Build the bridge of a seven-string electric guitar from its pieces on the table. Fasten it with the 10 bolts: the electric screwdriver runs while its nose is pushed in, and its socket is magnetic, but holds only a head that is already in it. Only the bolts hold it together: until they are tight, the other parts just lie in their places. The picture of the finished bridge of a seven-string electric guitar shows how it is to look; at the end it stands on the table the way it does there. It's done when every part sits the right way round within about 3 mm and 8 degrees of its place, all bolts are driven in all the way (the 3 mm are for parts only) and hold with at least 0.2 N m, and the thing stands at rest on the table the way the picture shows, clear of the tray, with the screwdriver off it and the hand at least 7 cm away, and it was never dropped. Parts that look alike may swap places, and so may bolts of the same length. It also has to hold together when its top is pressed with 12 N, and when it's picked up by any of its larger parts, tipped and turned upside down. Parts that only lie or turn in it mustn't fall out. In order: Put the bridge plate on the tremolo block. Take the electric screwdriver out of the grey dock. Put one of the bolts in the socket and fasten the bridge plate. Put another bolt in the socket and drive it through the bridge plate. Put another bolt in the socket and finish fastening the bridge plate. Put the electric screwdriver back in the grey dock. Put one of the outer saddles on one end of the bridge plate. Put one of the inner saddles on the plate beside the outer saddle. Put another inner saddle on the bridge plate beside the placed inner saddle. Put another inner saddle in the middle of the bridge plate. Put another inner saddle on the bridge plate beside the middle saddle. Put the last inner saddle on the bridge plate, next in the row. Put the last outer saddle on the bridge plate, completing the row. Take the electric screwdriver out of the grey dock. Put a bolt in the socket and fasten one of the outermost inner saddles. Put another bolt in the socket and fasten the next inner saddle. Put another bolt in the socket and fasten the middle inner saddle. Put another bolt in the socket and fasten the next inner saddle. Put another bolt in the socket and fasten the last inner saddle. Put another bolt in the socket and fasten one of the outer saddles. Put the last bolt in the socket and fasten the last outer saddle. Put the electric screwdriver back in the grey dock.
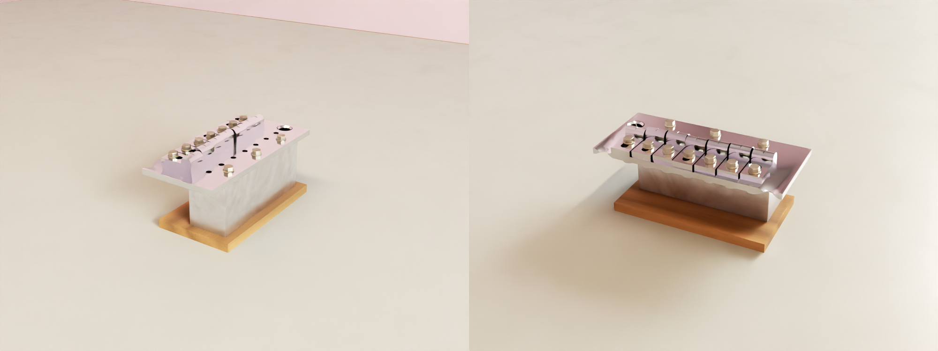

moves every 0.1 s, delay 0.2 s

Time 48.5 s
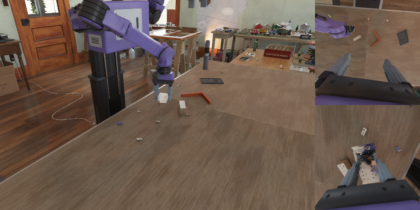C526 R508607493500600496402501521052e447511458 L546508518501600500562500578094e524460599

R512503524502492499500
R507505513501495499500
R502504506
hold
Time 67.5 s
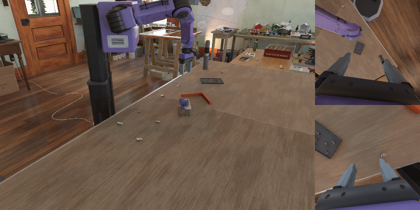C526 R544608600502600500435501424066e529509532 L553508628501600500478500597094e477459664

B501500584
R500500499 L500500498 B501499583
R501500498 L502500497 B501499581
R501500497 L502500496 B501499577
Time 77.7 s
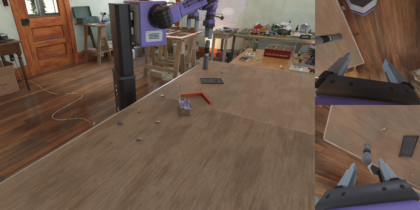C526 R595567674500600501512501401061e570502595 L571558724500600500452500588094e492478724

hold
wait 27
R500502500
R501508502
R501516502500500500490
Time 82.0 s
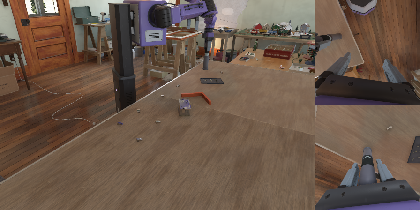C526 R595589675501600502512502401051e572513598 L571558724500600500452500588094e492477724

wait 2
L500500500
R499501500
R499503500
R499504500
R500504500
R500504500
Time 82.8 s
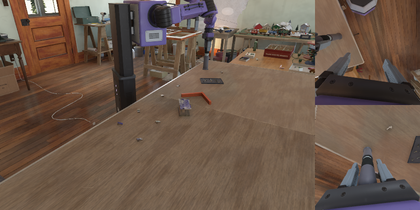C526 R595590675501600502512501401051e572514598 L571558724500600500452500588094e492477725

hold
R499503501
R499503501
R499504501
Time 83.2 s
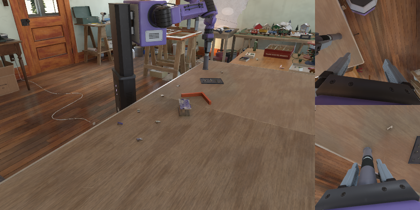C526 R595591675501600502512501401051e572514598 L571558724500600500452500588094e492477725

R500500500
hold
hold
hold
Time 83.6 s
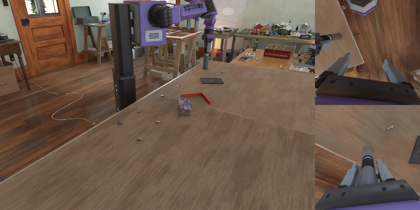C526 R595592675501600502512502401051e572515599 L571558724500600500452500588094e492477725

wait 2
R500500500500500500460
R500500500500500500460
R500500500500500500460
R500500501500500500490
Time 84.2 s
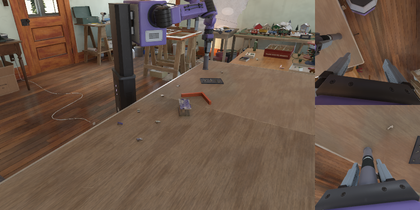C526 R595592675501600501512501401036e572515599 L571558724500600500452500588094e492477725

R500500501500500500490
R500500501500500500490
hold
hold
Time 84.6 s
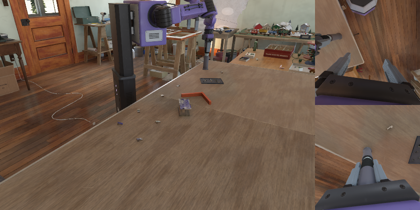C526 R595592675501600501512501401034e571515599 L571558724500600500452500588094e492477725

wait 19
R500498501
R500494501
R500487501
R500478501
R500470500
R500464499
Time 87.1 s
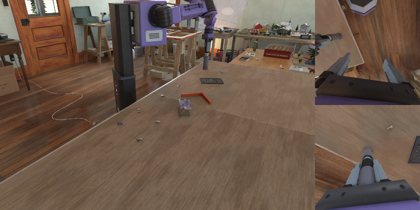C526 R595589675501600501512501401034e571513598 L571558724500600500452500588094e492477725

R500462499
R500461499
R500460499e498484495
R500459499
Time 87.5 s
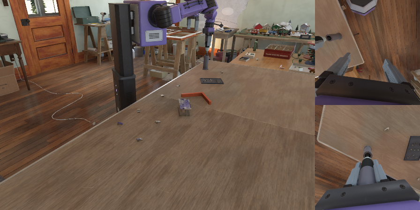C526 R595577675501600501512501401034e571506597 L571558724500600500452500588094e492477725

R500458499
R499456500
R499456500
R499458501
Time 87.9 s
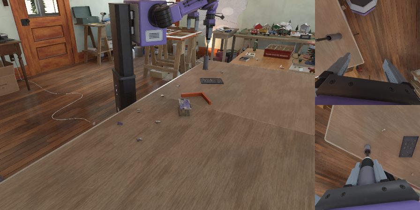C526 R596564675501600501512501401034e570501596 L571558724500600500452500588094e492477725

R499465500
R499473500
R499483499
R500491500
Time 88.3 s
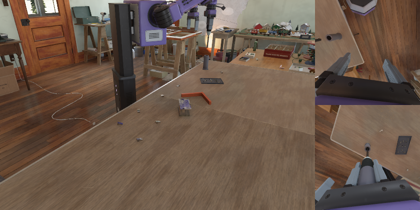C526 R595549675501600501512501401034e567495596 L571558724500600500452500588094e492477725

hold
hold
hold
hold
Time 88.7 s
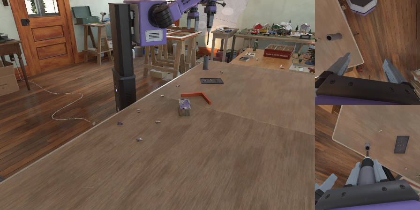C526 R595545675501600501512501401034e566493597 L571558724500600500452500588094e492477725

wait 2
R500499498 L501500499 B500500496
R502499494500501500500 L504500496500501500500 B500500487
R505499487500503500500e506500487 L509500490500503500500 B500500477
R509499480501504500500 L515499483500504500500 B500500467
R510499475501505500500 L518499479500505500500 B500500458
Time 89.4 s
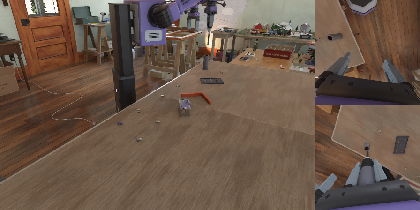C526 R597545671501600501509501400034e566493592 L574558721500600500455500589094e497478723

R509498475501505500500 L517499477500505500500 B500500449
R506498476500505501500 L514499478501505500500 B500500442
R503498478500504501500 L512499480500504500500 B500500436
R502498480500504500500 L510499482500504499500 B500500431
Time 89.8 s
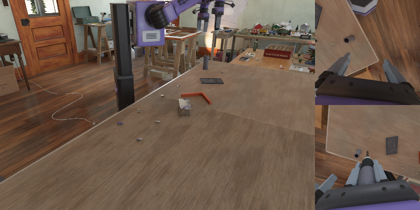C526 R606545645501600502489502401034e563492569 L593558698500600500473500596094e518479712

R501498483500503500500 L508500483500504499500 B500500426
R500498485500503500500 L505500485 B500500422
R499498487499503500500 L503499487500502500500 B500500419
R498499489 L502499490500502500500 B500500418
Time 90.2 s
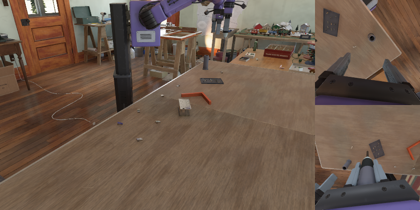C526 R609545613501600502467502405034e554491550 L609558668500600500496500600094e535480699

L500499493 B500500419
R498498498 B500500421
R499498502 L499499502 B500500423
R500498505 L499500505 B500500427
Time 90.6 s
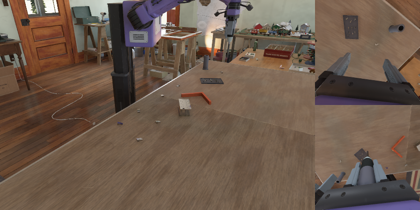C526 R603545571501600500441501419034e530490524 L619558623500600500525500597094e559480672

R502498507500499500500 L500500509500499500500 B500500432
R504498510500498500500 L500500512500497500500 B500500438
R506498513500497500500 L502499515e500499514 B500500445
R508499516500496500500 L502499518500497500500 B500500454
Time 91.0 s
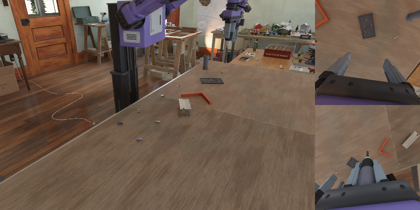C526 R593545547501600500427501432034e515490516 L618558595500600500543500590094e567480657

R510499518500496500500 L504499521500496500500 B500500462
R511499520500496499500 L505500524500495500500 B500500471
R512499520500496499500 L505500525499495500500 B500500481
R513499521500495500500 L505500526500495500500 B500500491
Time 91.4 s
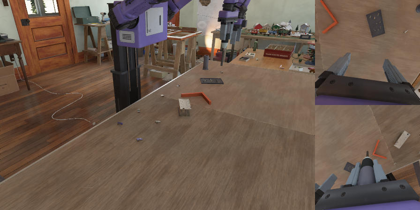C526 R584545534501600500420501440034e503491515 L615558579500600500552499585094e573479647

R514498522500495500500e515508517 L505499526500495500500 B495500498
R512498520499495500500 L505500524500496500500 B485500500
R507498515 L502499519500497500500 B478500501
R500496511500498499500 L498497513 B481500501
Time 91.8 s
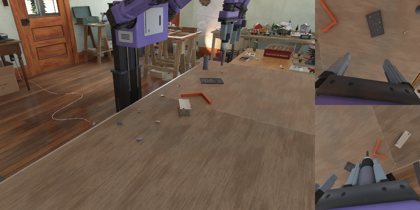C526 R587546538501600501422501437034e504493522 L615558585500600500549500587094e571477654

hold
hold
L506504495
hold
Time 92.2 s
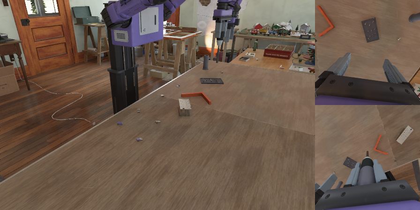C526 R581544547503600500424502435034e501494526 L609557594501600500547500588094e567477659

hold
hold
hold
hold
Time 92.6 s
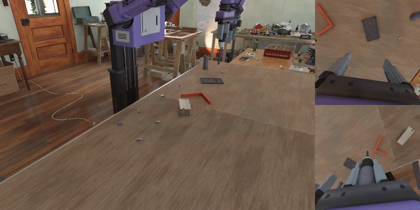C526 R584546545501600501424502435034e501494526 L611559592500600500547500588094e567477658

hold
hold
hold
hold
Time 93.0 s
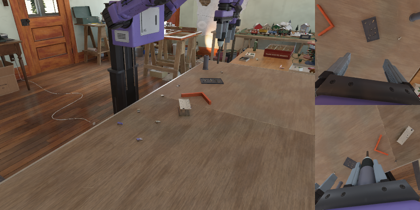C526 R583545545502600501424502435034e501494526 L611558592500600500547500588094e567477658

hold
hold
hold
hold
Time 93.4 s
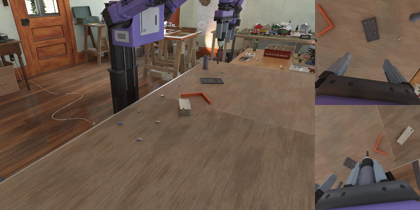C526 R583545545502600501424502435034e501494526 L610558592500600500547500588094e567477658

hold
hold
hold
hold
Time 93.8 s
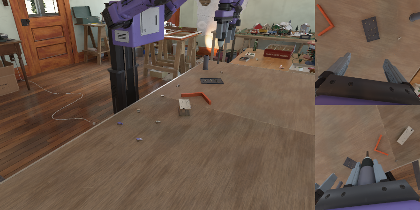C526 R583545545502600501424502435034e501494526 L610558592500600500547500588094e567477658

hold
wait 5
L497507502500504500500
L493516504500509500500
L489527506500514500500
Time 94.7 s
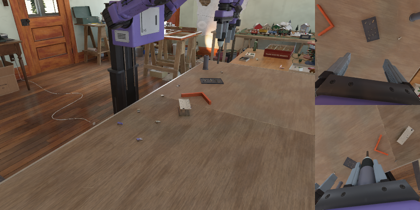C526 R583545545502600501424502435034e501494526 L610558592500600500547500588094e567477658

L487534508500517500500
L485538509500519500500
L484539509500520500500e510515509
L484539508499521500500
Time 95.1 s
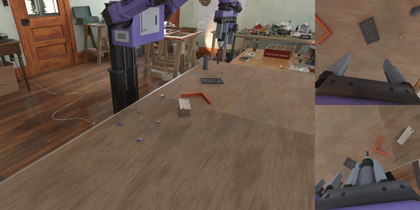C526 R583545545502600501424502435034e501494526 L607568594500600500562500578094e569480661

L484539507499521500500
L484539508499520500500
L484539508500520500500
L485536508500519500500e509517502
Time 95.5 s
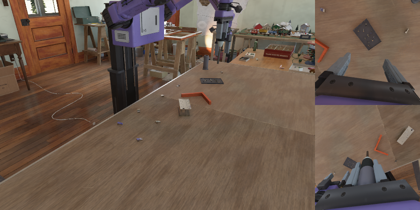C526 R583545545502600501424502435034e501494526 L601583597500600500581500559094e573486663

L487533507500518499500
L489526506499514500500
L492520505499511500500
L495511504500506500500
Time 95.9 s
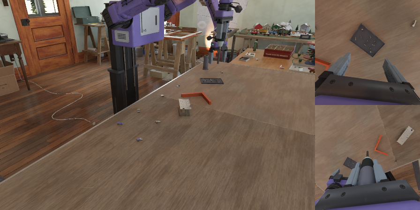C526 R583545545502600501424502435034e501494526 L596596599500600500592500538094e576492663

hold
hold
L499500500
hold
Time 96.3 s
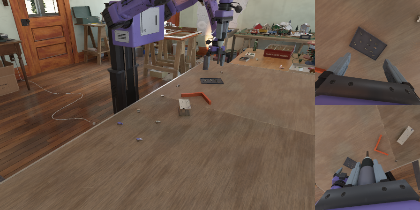C526 R583545545502600501424502435034e501494526 L594600600500600499595500531094e577493663

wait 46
L500500500500502500500
L498501501500508500500
L496503502500515500500
L494505503500521500500e503508507
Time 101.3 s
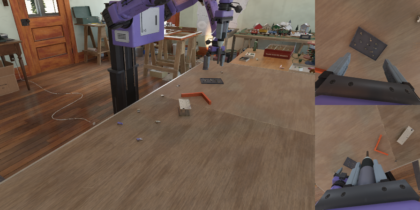C526 R583545545502600501424502435034e501494526 L594600600500600500595500530094e577493663

L494506502500522500500
L494506502500523500500
L494505502500522500500
L494505502500522500500
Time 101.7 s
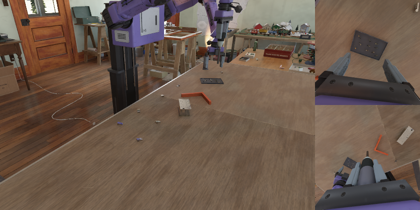C526 R583545545502600501424502435034e501494526 L593602601500600500600500506094e578496665

L495505502499522500500e503509507
L495506502499522500500
L495506503500522500500
L494505502500522500500
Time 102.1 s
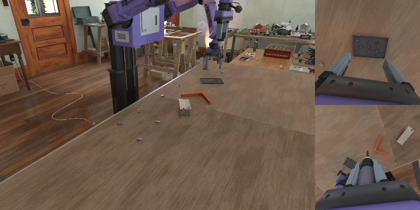C526 R583545545502600501424502435034e501494526 L590604601500600499597500477094e579499667

L494505502500522500460
L493506502500522500460e502508505
L494506503500522500460
L494505503500522500460
